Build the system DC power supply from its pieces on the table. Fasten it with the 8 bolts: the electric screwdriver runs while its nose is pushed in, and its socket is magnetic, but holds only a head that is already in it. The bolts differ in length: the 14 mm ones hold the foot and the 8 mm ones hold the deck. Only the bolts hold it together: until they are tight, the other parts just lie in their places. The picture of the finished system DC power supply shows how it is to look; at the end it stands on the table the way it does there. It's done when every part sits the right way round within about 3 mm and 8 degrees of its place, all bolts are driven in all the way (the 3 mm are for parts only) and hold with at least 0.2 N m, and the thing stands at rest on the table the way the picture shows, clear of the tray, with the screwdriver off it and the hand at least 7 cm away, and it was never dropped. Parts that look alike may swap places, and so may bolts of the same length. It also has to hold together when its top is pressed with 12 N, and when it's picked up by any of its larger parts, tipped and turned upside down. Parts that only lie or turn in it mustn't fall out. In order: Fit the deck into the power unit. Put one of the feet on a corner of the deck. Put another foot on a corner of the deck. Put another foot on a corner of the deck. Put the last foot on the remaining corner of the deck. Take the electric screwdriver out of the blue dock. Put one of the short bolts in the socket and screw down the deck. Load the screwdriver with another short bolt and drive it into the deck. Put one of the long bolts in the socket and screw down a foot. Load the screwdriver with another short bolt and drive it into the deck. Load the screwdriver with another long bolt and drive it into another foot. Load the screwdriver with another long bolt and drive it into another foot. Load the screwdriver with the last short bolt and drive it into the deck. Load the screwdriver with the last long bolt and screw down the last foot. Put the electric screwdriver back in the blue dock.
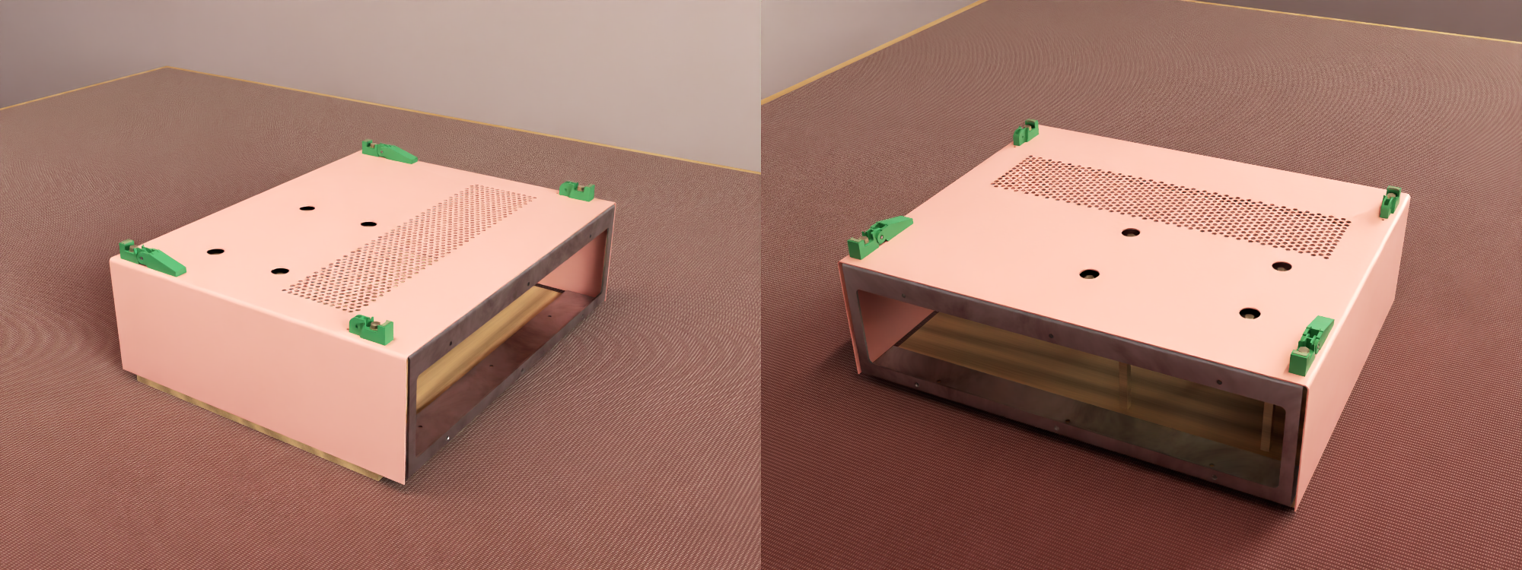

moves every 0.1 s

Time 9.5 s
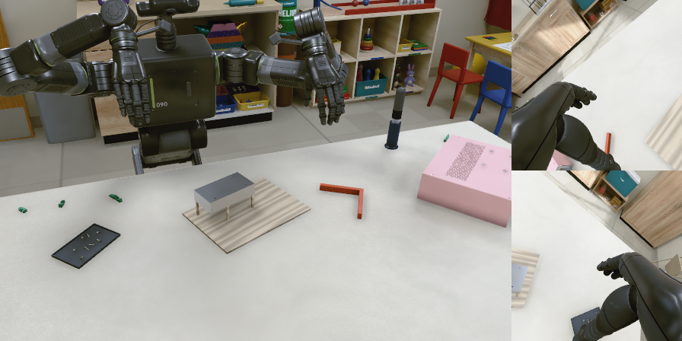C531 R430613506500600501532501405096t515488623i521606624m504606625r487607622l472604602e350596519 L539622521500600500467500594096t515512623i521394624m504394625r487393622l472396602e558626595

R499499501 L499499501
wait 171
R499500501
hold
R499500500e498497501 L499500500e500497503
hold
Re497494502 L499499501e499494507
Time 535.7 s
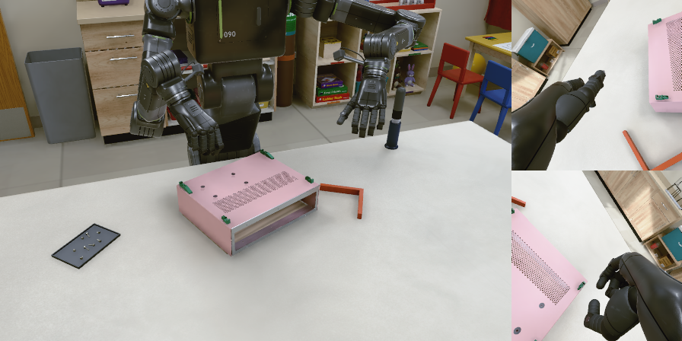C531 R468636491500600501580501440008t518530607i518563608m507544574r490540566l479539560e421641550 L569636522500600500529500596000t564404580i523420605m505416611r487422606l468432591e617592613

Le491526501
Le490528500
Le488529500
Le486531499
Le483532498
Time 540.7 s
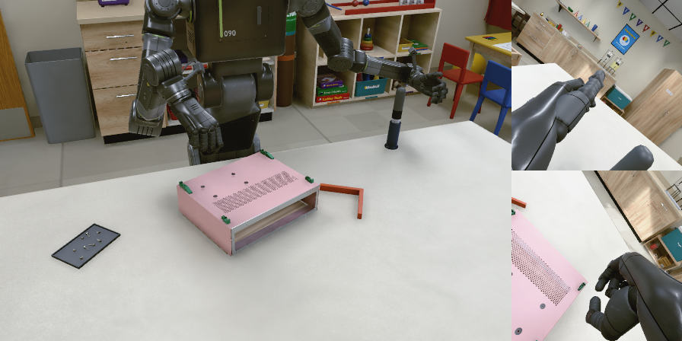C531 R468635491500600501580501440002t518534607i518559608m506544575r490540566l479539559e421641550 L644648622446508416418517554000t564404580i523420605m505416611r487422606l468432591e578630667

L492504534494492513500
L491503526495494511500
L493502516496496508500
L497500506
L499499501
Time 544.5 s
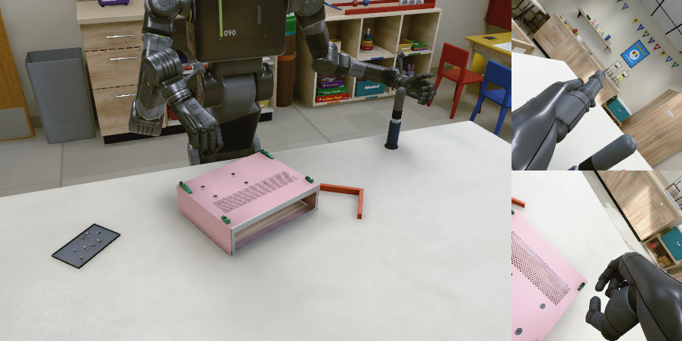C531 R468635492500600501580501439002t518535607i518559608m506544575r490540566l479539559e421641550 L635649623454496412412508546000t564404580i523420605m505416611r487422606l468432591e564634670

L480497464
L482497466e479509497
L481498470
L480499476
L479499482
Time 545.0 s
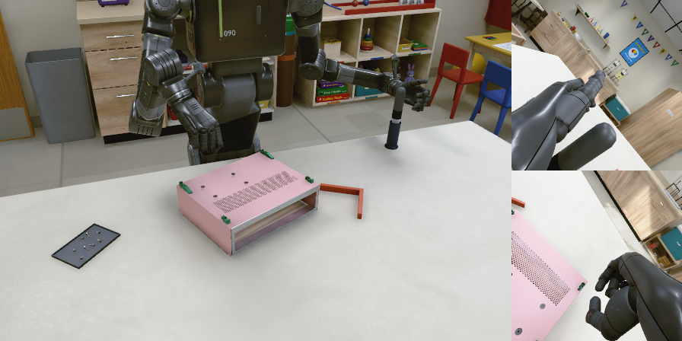C531 R468635492500600501580501439002t518534607i518559608m506544575r490540566l479539559e421641550 L626648608454496411412508546000t564404580i523420605m505416611r487422606l468432591e553639668

L480499488
L481500493
L483500496
L485499499
L488499500
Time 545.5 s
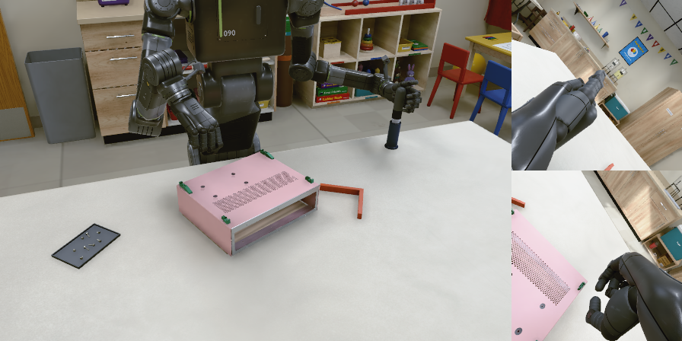C531 R468635491500600501580501439002t518534607i518559608m506544575r490540566l479539559e421641550 L617648606454496411411507546000t564404580i523420605m505416611r487422606l468432591e544640668

L490500502
L492501504
L493501505
L493500505
hold
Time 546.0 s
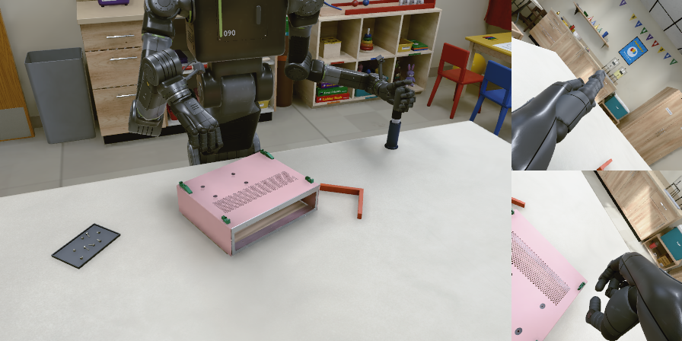C531 R468635492500600501580501439002t518534607i518559608m506544575r490540566l479539559e421641550 L613649608454496411411508546000t564404580i523420605m505416611r487422606l468432591e540640669

hold
hold
hold
hold
Li500506497m500507497r500507497
Li500513493m500514492r500513492
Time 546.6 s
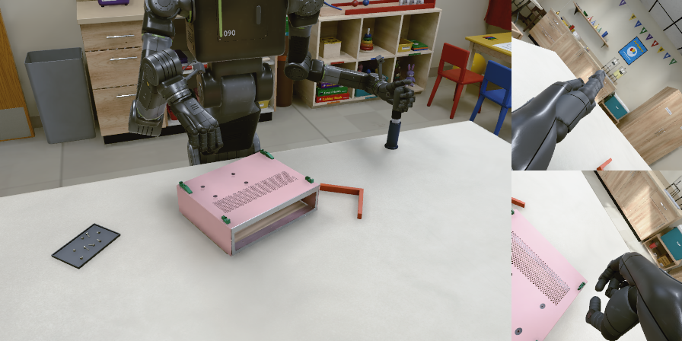C531 R468635492500600501580501439002t518534607i518559608m506544575r490540566l479539559e421641550 L613649608454496411412508546000t564404580i523421604m505417610r487423605l468431591e539640670

Li499513493m500514492r500513492
Li499511492m500513491r501512491
Li500510491m500511490r501510490
Li500508490m500510489r501509490
Lm500508489r500507489
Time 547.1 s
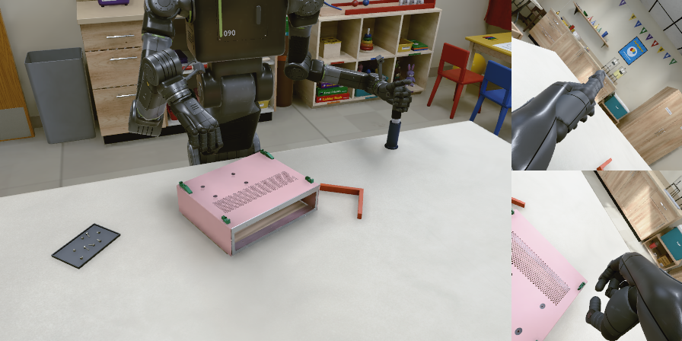C531 R468635492500600501580501439002t518534607i518559608m506544575r490540566l479539559e421641550 L613649608454496411412508546000t564404580i523440591m505439594r488442590l468431591e539640670

Li500498503m500507489r500500501
Lm500507488
Li500501499m500500499r500501499l501505496
Li500502498m500501499r500501498
L499500501500500500500i500502497m500501498r500502498l501505496
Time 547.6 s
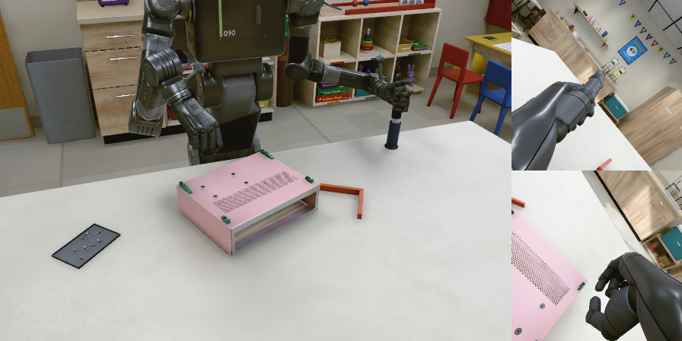C531 R468635491500600501580501439002t518534607i518559608m506544575r490540566l479539559e421641550 L613649608453496412412508546000t564404580i522440590m505444588r488445588l469435588e539640669

Li500502497m500501497r500502497l500504498
L500499500i500503496m500502496l500504498
L500499499i500503496r500502497l500504498
L500498499i500502497r500502497l501503498
L501498499i500502497m500502496
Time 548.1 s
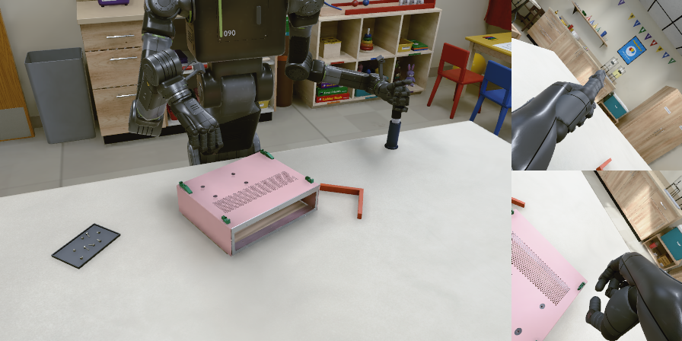C531 R468635491500600501580501439002t518534607i518559608m506544575r490540566l479539559e421641550 L613649607453496412412508547000t564405580i522443587m505447586r488447586l469439586e540640669

L501497499i500502497r500502497
L501497498
L500497498500500501500i500502497m500502497r500502497
L500497497l500502499
L500496497i500502497m500501497
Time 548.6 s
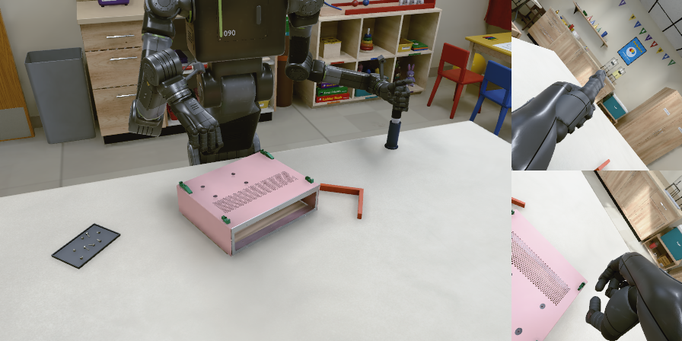C531 R468635492500600501580501439002t518534607i518559608m506544575r490540566l479539559e421641550 L614648607453495412412507546000t565405580i522445585m505450584r488450584l470440585e540640669

L500496496m500501496r500501497
L500496496i500502497m500501496r500501497
L500497496r500501497l500501499
L501497497m500501497r500501497
L501497497i500502497m500501497r500501497l500501499
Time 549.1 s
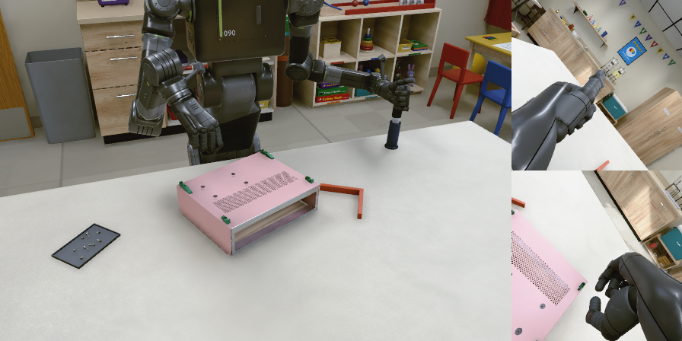C531 R468635492500600501580501439002t518534607i518559608m506544575r490540566l479539559e421641550 L614647606453495412412507547000t565405580i522447584m505451582r488452582l469442584e540640669

L501496497500500500500m500501496r500501497
L500496497r500501497l500501499
L500497497m500501496r500501497
L500497497i500502497r500501497
L500497497500500500500m500501496r500501497l501501499
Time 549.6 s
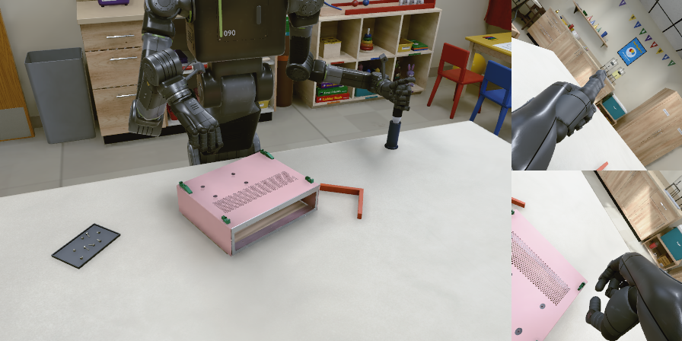C531 R468635492500600501580501439002t518534607i518559608m506544575r490540566l479539559e421641550 L615646605453494412412507546000t565405580i522448583m505453581r488454581l469442583e541640669

L500497496r500501497
L500497497m500501496r500501497
Li500501497r500501497l500501499
Lm500501496
Li500501497r500501497l500501499
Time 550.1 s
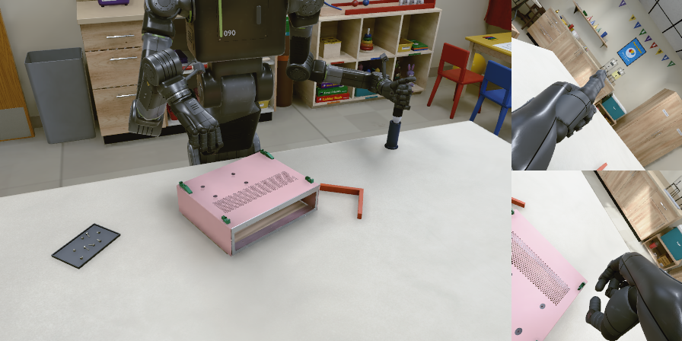C531 R468635491500600501580501439002t518534607i518559608m506544575r490540566l479539559e421641550 L615645604453494412412507546000t566405580i522449583m505454580r488455580l470443582e541640669

Lm500501496l500501499
Li500501497r500501497
Ll500501499
Li500501497m500501496r500501497l500501499
hold
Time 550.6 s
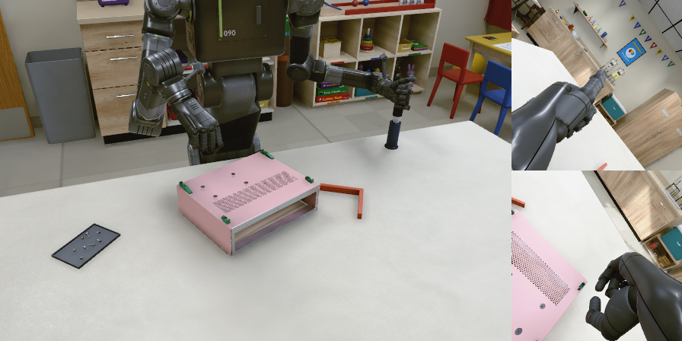C531 R468635492500600501580501439002t518534607i518559608m506544575r490540566l479539559e421641550 L615645604453493412412507546000t566405580i522450582m505455580r488456579l470444581e541640669

Li500501497l500501499
L500496498i500501497r500501497
L500490498
L500484498500500499500l500501499
L500478498i500501497
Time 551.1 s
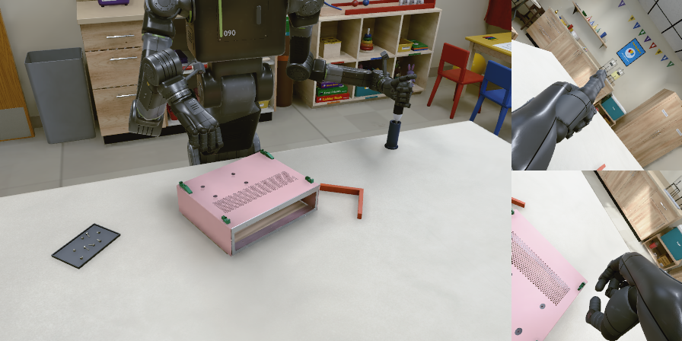C531 R468635492500600501580501439002t518534607i518559608m506544575r490540566l479539559e421641550 L615642604453493412412507546000t566405580i522451582m505456579r488457578l470445581e541640669

L500475499
L499472499500500500500e500493511
L499472499
L499473499
L499473500
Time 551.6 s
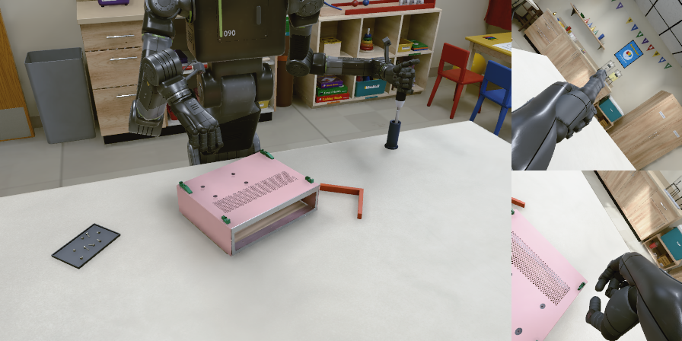C531 R468635492500600501580501439002t518534607i518559608m506544575r490540566l479539559e421641550 L615629604453493412412507546000t566405580i522451582m505456579r488457578l470446580e541637674

L499473500t498499500
L500473499
L500475498
L499480498
L499489498
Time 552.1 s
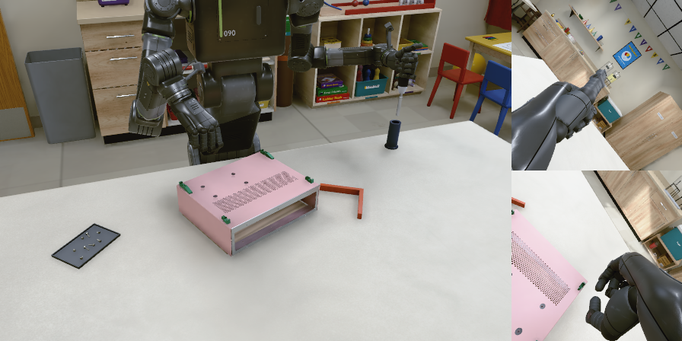C531 R468635492500600501580501439002t518534607i518559608m506544575r490540566l479539559e421641550 L615617604453493412412507546000t566405580i522451582m505456579r488457578l470446580e542634677

hold
hold
hold
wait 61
L499493498
L499486498
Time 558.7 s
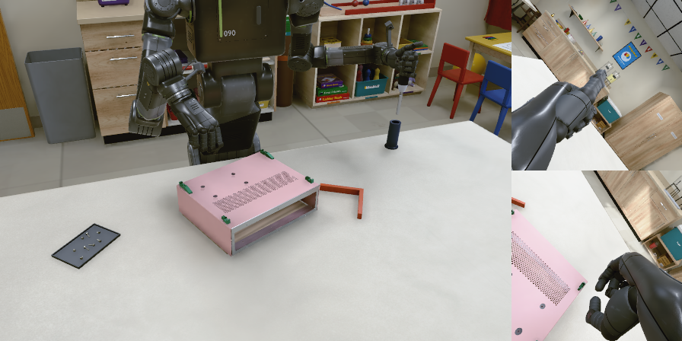C531 R468635492500600501580501439002t518534607i518559608m506544575r490540566l479539559e421641550 L615616604453492412412507546000t566405580i522451582m505456579r488457578l470446580e542634678

L500481499i500501497
L500480500
L500485499e504493507
hold
hold
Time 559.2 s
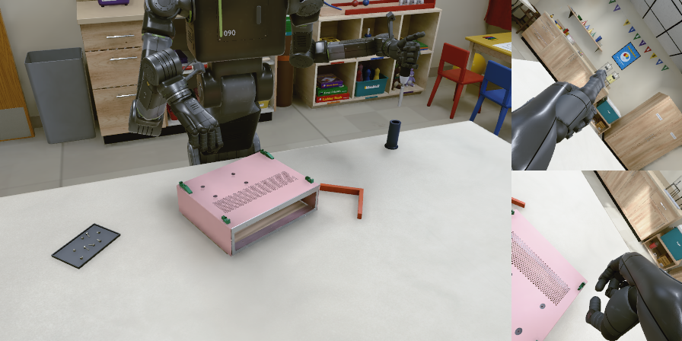C531 R468635492500600501580501439002t518534607i518559608m506544575r490540566l479539559e421641550 L615609604453493412412507547000t566405580i522451582m505456579r488458578l470446580e544631680

hold
hold
L499498499
B500497500
B500489500
B500476501
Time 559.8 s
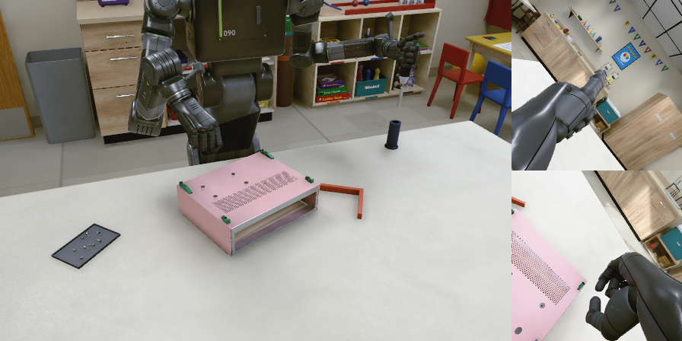C531 R467635491499600501580501440002t518535607i518559608m506544575r490540566l479539559e419641549 L615609604453492412412507546000t566405580i522451582m505456579r488458578l470446580e542631680

B501463501
B501452501
B501444501
B500440501
B500441501
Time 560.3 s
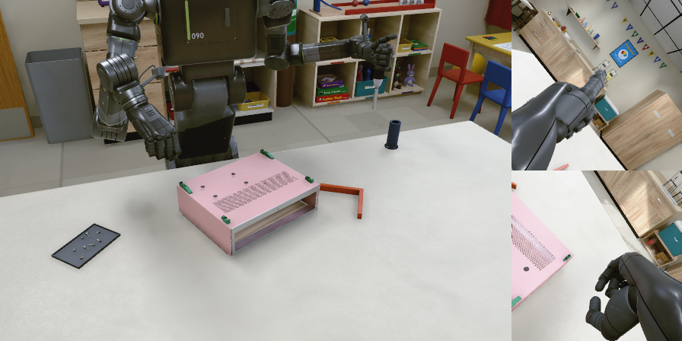C531 R441636482500600501580501440002t518535607i518559608m506544575r490540566l479539559e394641541 L588608595453493412412507546000t566405580i522451582m505456579r488458578l470446580e517631672

B501444501
B501450501
B500459501
B500471501
L503500500 B500484501
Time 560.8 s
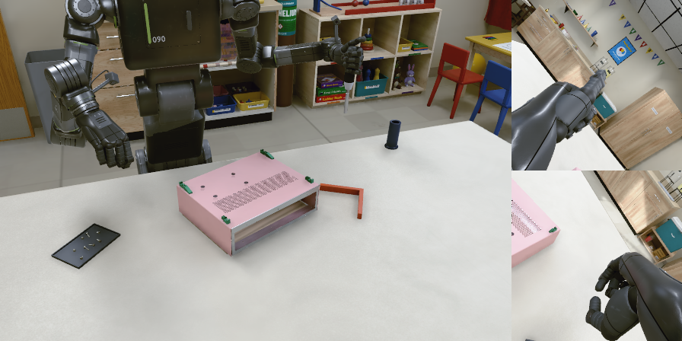C531 R418636474500600501580500440002t518535607i518559608m506544575r490540566l479539559e372641532 L565608588454493412411507546000t566405580i522451582m505456579r488458578l470446580e494632664

hold
hold
hold
hold
R496501498500500500500
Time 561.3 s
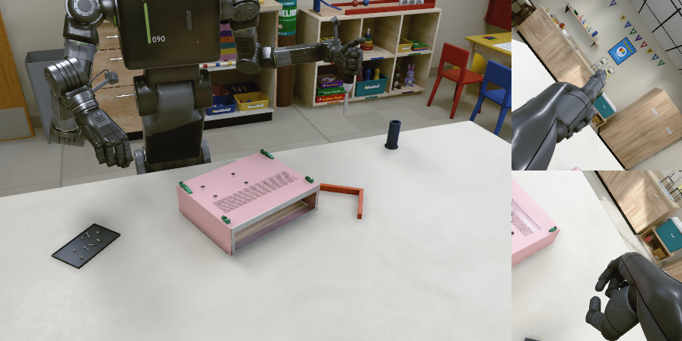C531 R419635474500600501580501440002t518535607i518559608m506544575r490540566l479539559e371641532 L566609588454492412411507546000t566405579i522451582m505456579r488458578l470446580e493632663

hold
hold
hold
hold
hold
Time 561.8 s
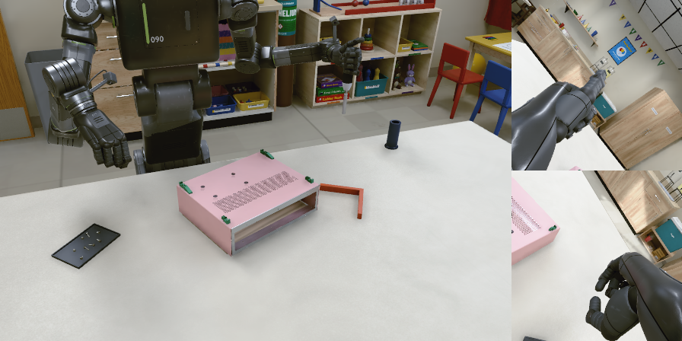C531 R419635474500600501580501440002t518535607i518559608m506544575r490540566l479539559e371641532 L565609588454492412411507546000t566405580i522451582m505456579r488458578l470446580e493631663

hold
hold
hold
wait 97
R497504498
R490512497
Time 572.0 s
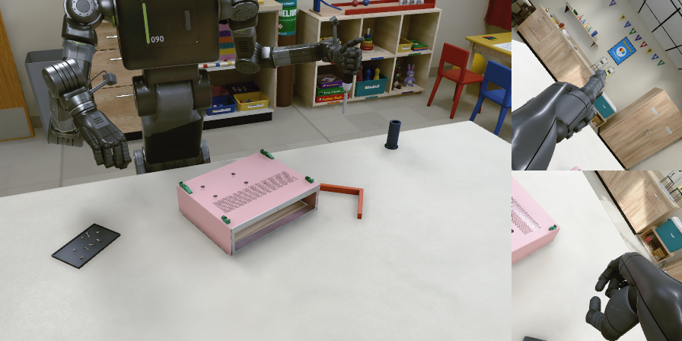C531 R418636474500600501580501440002t518535607i518559608m506544575r490540566l479539559e370641532 L565609588454492412411507546000t566405579i522451582m505456579r488458578l470446580e493631663

R482522496500499500500
R475533495500498501500
R470540494500498501500
R466543495500498501500
R466543496499498501500
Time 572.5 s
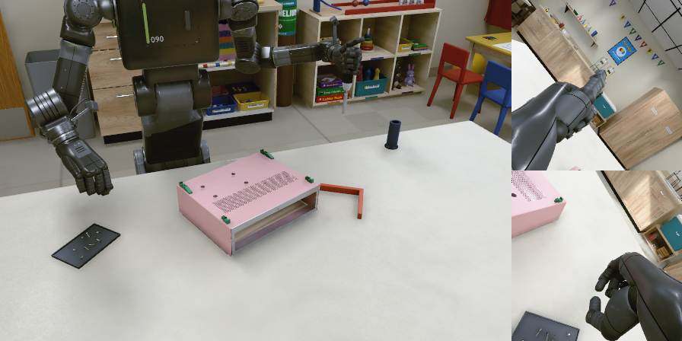C531 R404654472498600500582502443002t518535607i518559608m506544575r490540566l479539559e360644543 L565609588454492412411507546000t566405580i522451582m505456579r488458578l470446580e493632663

R467541496499498501500e485504524
R468540496
R469540495500498501500
R471537494
R476529495499499501500
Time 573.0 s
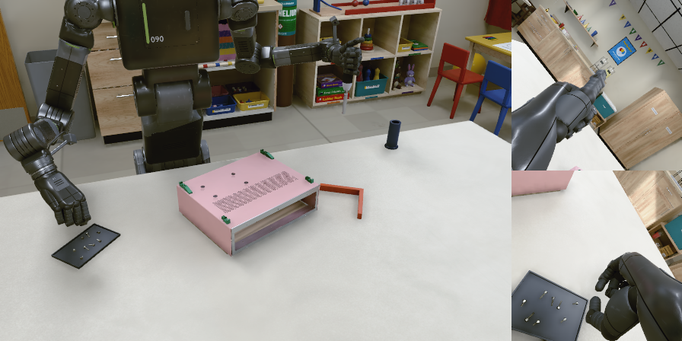C531 R388674470497600500584503445002t518535607i518559608m506544575r490540566l479539559e353644552 L565609588454492412411507546000t566405579i522451582m505456579r488458578l470446580e493631663

R484519497
R492509499
hold
hold
hold
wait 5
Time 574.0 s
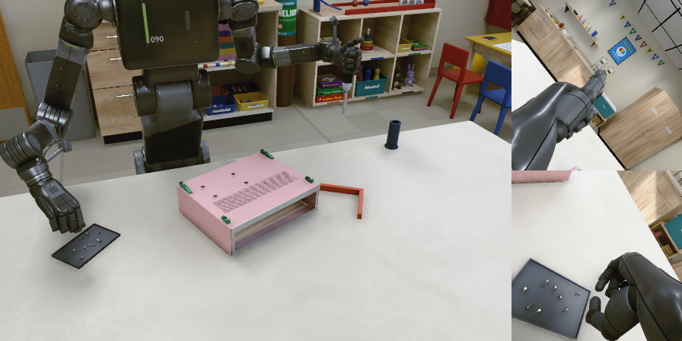C531 R385678470496600499584502445002t518535607i518559608m506544575r490540566l479539559e352644553 L565609588454492412411507546000t566405580i522451582m505456579r488458578l470446580e493631663

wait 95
R500501498501498500500 L497499493501501500500
R501502498501494499500 L491499482501505500500
R502504497501490497500 L484498469502509499500
R503506497501486496500 L477497457502512499500
R503506496502483495500 L473497451502513499500
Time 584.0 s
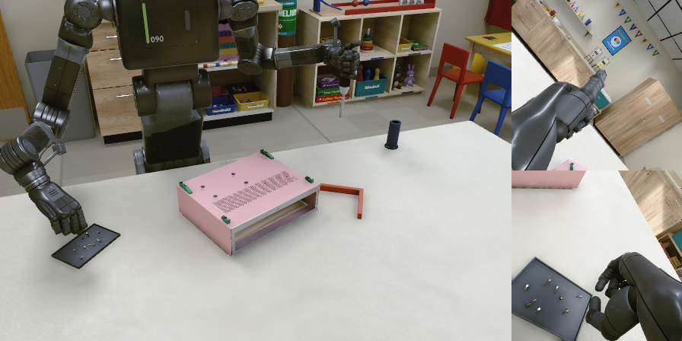C531 R386679469500600500590500457002t518535607i518559608m506544575r490540566l479539559e351643550 L559609577444494417417507555000t566405579i522451582m505456579r488458578l470446580e497632662

R503506496502482494500 L473498448503514499500
R503506496502482494500 L474498448503515499500
R504506496502483495500 L474499449503515499500e534501487
R503506496502483495500 L474500449503514499500
R503506497502483495500 L474500450503514499500
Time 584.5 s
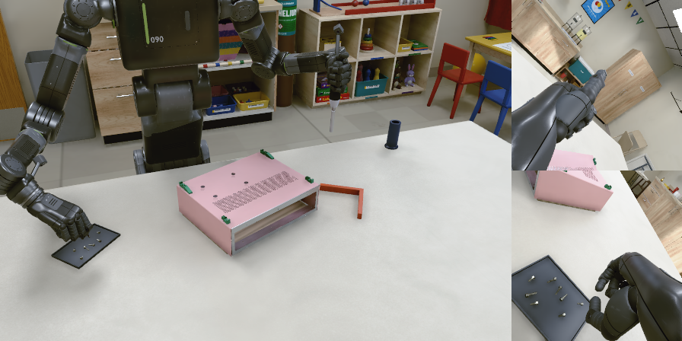C531 R388683467508600505599492487002t518535607i518559608m506544575r490540566l479539559e351639540 L545609552425497434434505575000t566405580i522451582m505456579r488458578l470446580e512634655

R503505497502485495500 L474500449502514499500
R503503498501488497500 L474501448502514499500
R502502498501492498500 L473501447503514499500e538499463
L471500448503514499500
L470499449503514499500
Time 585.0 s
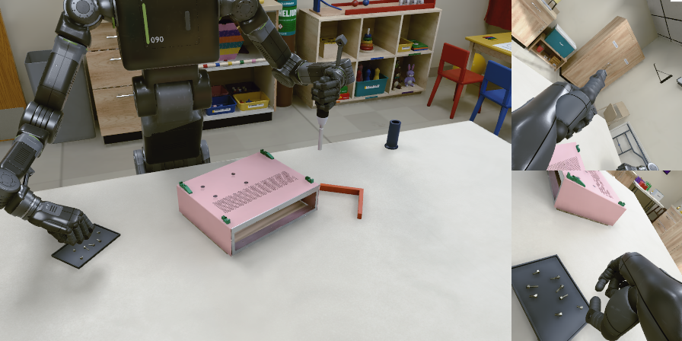C531 R389684466512599509599487505002t518535607i518559608m506544575r490540566l479539559e354636532 L530609526410498456456502590000t566405580i522451582m505456579r488458578l470446580e530635637

L472498450502514499500
L473497450502514499500
L474498449502513498500m500500496r500501497
L476499454503511498500
L481500465502509499500
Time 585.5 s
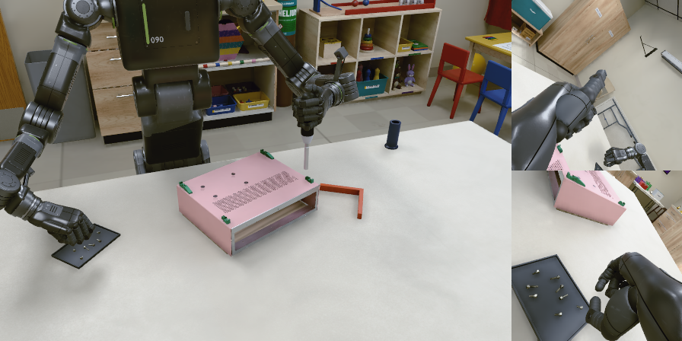C531 R389685466512599509599487505002t518535607i518559608m506544575r490540566l479539559e354636532 L516609502402500480480499598000t566405579i522452582m505457579r488458577l470446580e540634608

L487499478501506499500
L493498490m500500496
hold
hold
Ll500501499
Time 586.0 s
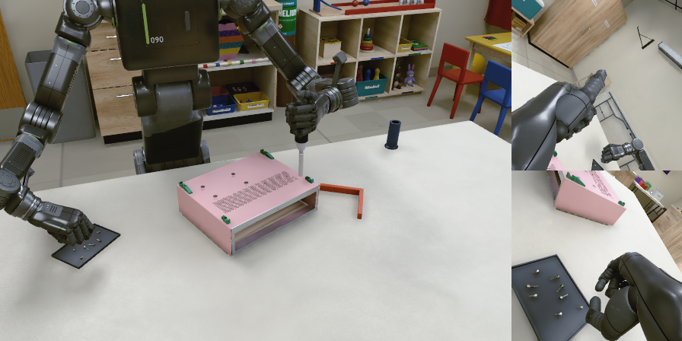C531 R389685466512599509599487505002t518535607i518559608m506544575r490540566l479539559e354636532 L512610496401501485485499599000t566405579i522452582m505457578r489458577l470446580e539634600

hold
Li500501497
hold
hold
Lm500500496
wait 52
R499502501499501500500
R499513501499505500500
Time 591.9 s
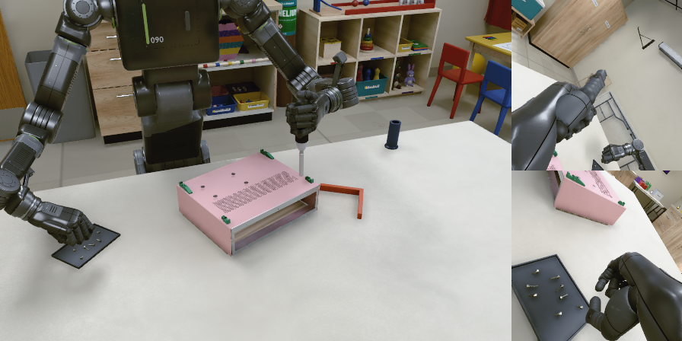C531 R389685466512599508599487504002t518535607i518559608m506544575r490540566l479539559e354636533 L512610496401501485485499599000t566405579i522452581m505457578r489459577l470446580e539634600

R500523501500508500500
R500528501500509500500
R500526501499508500500
R500521501
R500513501
